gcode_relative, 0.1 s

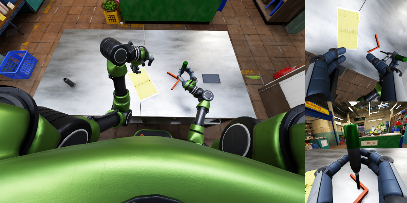R 572 -186 962, 96 28 5, 28 -96 0, 23, tips 0 -24 145, 12 16 146, -12 17 146. L 475 74 1097, 30 -7 -95, 47 -85 21, 49, tips 0 34 146, 12 -32 146, -12 -33 147. Base. Camera 89 3 1577, 36 2 -93, 6 -100 0

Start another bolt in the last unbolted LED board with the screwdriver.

T1 G91 G1 X4.7 Y-21.6 Z-1.4 A0.1 B0.2 C-3.4 S8.1
T2 G91 G1 X0.0 Y0.0 Z0.0 A0.0 B0.0 C0.0 S48.9
